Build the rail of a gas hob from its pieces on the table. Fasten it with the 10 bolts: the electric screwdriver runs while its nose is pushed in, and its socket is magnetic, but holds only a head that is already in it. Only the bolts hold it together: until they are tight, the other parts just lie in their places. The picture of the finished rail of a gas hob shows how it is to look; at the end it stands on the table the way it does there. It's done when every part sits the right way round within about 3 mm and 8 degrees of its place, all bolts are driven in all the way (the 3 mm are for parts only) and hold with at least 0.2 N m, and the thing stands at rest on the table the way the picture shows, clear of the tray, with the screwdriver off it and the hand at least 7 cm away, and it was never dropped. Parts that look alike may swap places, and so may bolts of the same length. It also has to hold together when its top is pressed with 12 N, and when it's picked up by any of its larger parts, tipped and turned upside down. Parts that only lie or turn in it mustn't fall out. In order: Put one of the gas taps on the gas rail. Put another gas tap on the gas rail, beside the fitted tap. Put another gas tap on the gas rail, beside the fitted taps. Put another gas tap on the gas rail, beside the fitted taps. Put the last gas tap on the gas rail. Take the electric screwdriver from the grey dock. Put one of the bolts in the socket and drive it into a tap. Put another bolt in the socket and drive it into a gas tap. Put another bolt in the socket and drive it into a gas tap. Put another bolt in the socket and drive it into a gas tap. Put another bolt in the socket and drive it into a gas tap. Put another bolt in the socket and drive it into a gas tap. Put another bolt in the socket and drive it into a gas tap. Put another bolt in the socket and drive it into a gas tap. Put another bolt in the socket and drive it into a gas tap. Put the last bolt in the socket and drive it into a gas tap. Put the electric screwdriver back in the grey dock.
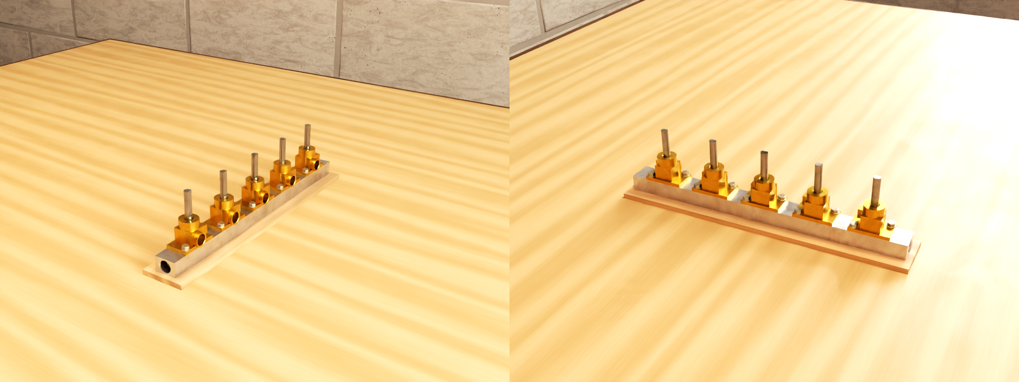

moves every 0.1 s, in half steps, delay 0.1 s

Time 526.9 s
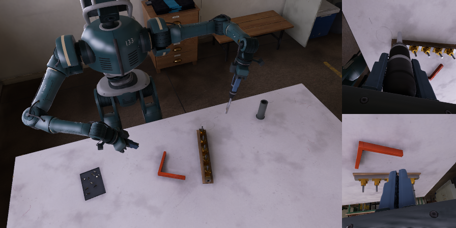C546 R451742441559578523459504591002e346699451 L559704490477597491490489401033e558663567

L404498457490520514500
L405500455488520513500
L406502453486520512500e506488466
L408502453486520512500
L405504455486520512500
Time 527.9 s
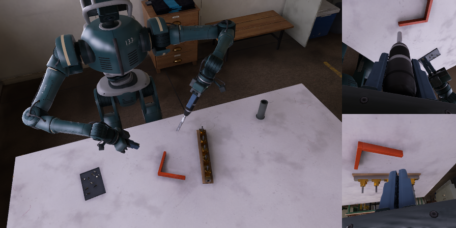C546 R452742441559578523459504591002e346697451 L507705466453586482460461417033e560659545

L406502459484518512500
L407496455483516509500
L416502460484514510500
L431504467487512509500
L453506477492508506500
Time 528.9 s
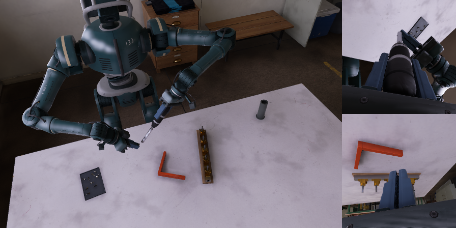C546 R451742441559578523459504591002e346698451 L477707453441578478451444434033e556658525

hold
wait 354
R500498500
R504496501
R510494501501500498500
R515492500499498498500
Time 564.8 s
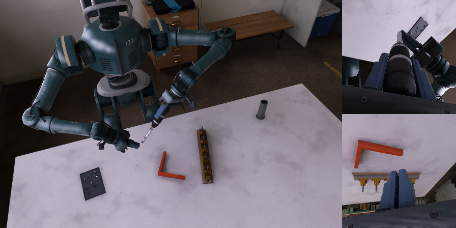C546 R452741441559577523459504591002e346698451 L477707453441578478451444433033e556658525

R515490498
R513488500
R510490501
R508490502
R507490504
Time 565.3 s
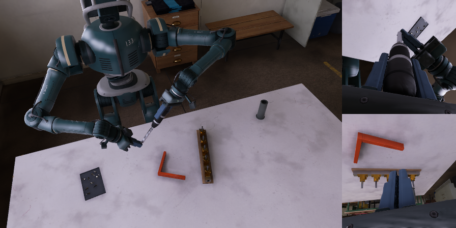C546 R455739441559578523459505591002e349698449 L477706453441578478451444434033e556658525

R509488505
R511486505
R511486505 L498502501499500502500
hold
hold
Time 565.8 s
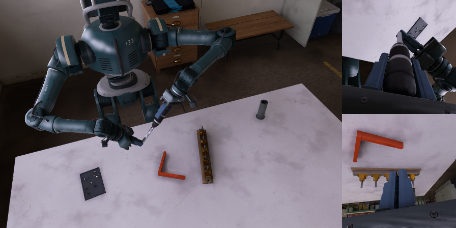C546 R456738442558578522459505591002e350697449 L478706453441577477451443434033e556658526

L494506500
hold
hold
hold
hold
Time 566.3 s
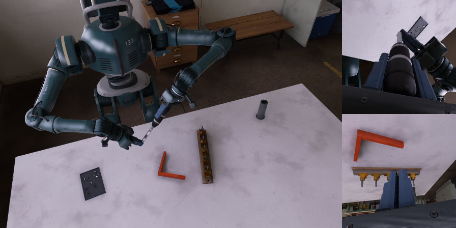C546 R456738442559578522459505591003e350697449 L478706453441578478451444433033e556658526

hold
hold
hold
hold
hold
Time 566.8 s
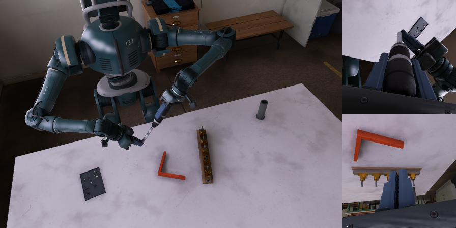C546 R456737442559578522459505591002e350697449 L478706453441578478451444433033e556657525

hold
hold
hold
hold
hold
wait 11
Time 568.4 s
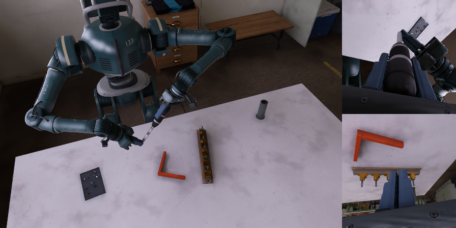C546 R456737442559578522459505591002e350697449 L478706453441578478451444433033e556657525

hold
hold
hold
hold
hold
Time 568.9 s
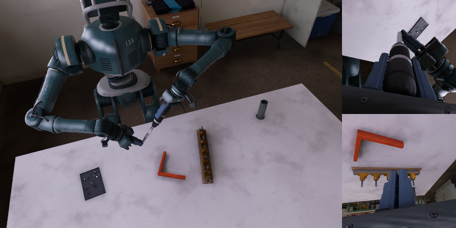C546 R456737442558578522459505591002e350697449 L478706453441578478451444433033e556657525

hold
hold
hold
hold
hold
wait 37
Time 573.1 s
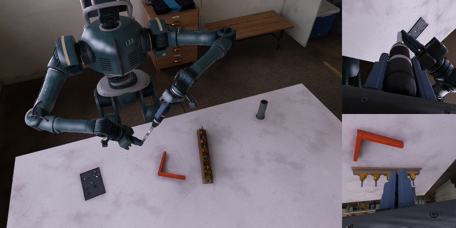C546 R456737442559578522459505591002e350697449 L478706453441578478451444433033e556657526

hold
hold
hold
hold
hold
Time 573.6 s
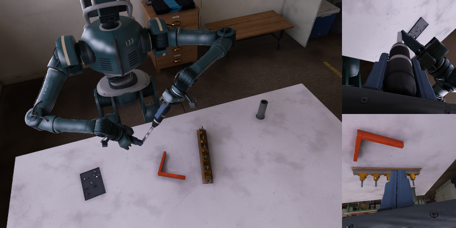C546 R456737442559578522459505591001e350697449 L478706453441578478451444433033e556657525

hold
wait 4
L498500499
R505496504501500496514 L500498500
R505496504501500496509
hold
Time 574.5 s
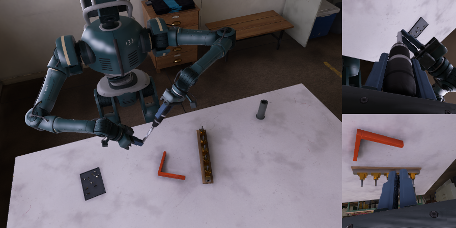C546 R457737442559577523459505591011e350697449 L478706453441578478451444433033e556657526

hold
hold
R500492500 L499498502
R494488498 L503494503
R482488490498498501500 L520492504503502497500
R467494484496498507500 L539490501505500489500
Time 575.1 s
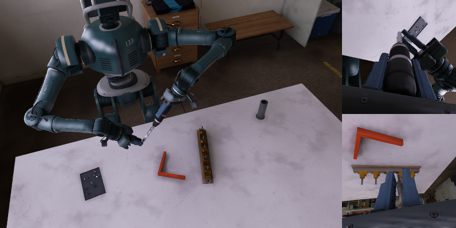C546 R456736442559577523459505591011e349697449 L479705454441578478451444433033e556658527

R453510475494496513500 L560496495508500481500
R443526468491494516500 L574506491510500474500
R434540461490494520500 L583510487511500470500
R429546460487494521500 L588510487514500469500e494478486
R429550460487494521500 L592510486514500467500
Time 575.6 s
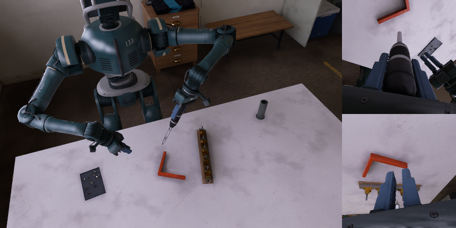C546 R439743432545588517453506588011e342693450 L500706451462592488439465429033e556654526

R429552460489494522500 L593510484513500464500
R428550462489494524500 L591512483514500467500
R429546464489492524500 L587510482514500469500
R428544462489492524500 L575516487511500472500
R425544459489492524500 L561524491509500476500e489492480
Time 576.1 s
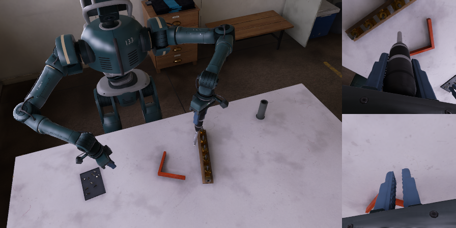C546 R419757421524597510446505584011e339691451 L524710447491600500433494426033e553651519

R425542457489494524500 L539534495505500485500
R427542457491494522500 L520540498502500492500
R434538461492492520500 L508542500
R442534470492494519500 L506540502
R460526480493496515500 L501528502
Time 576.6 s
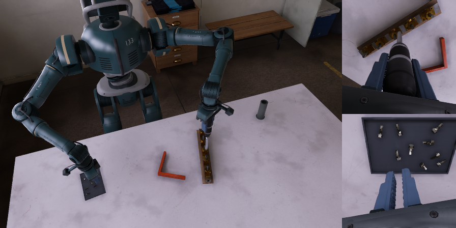C546 R400768411504600503440500580011e338691452 L530721447498600503433501426033e552653517

R479516487495498509500 L501514502
R492506493 L500504500
L500500500
hold
hold
L500498500
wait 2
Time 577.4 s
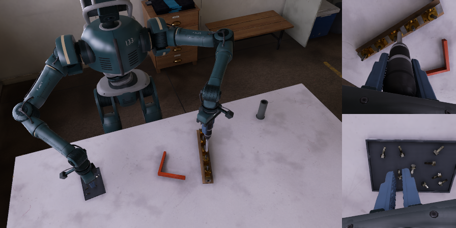C546 R397770409500600500440500580011e338691452 L531723447498600503433501426033e552654517

hold
hold
hold
hold
hold
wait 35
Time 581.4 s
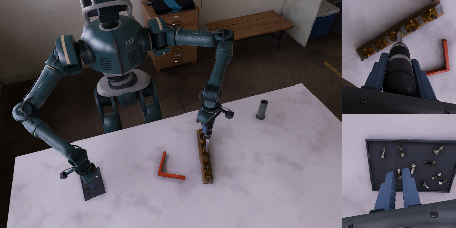C546 R397770409500600500440500580011e338691452 L531723447498600503433501426033e552654517

hold
hold
hold
hold
hold
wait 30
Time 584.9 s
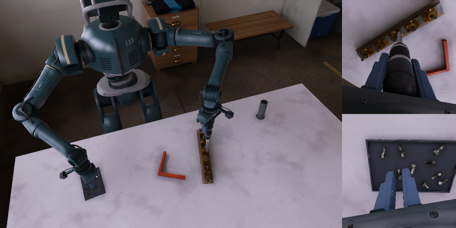C546 R397770409500600500440500580011e338691452 L531723447498600503433501426033e552654517

hold
hold
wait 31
L499500502
L501504502
L501508502
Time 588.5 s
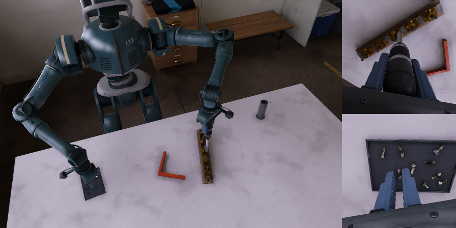C546 R397770409500600500440500580011e338691452 L531724447498600503433501426033e552655517

L501510502
L499510502
L500510500
L500510500
L500510500
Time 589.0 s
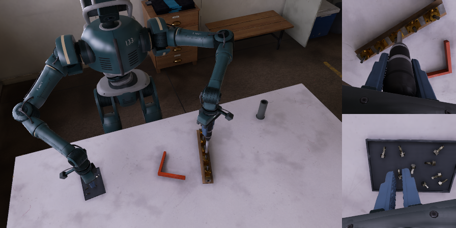C546 R397770409500600500440500580011e338691452 L531727447498600503433501426033e552656517

L500510500
L500508500
L500510500
R500502500
L500508500
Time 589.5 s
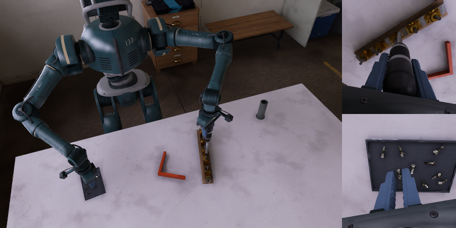C546 R397770409500600500440500580011e338691452 L531729447498600503433501426033e552657516

L499508502
L499506502
L500502500
L500504500
L500506500
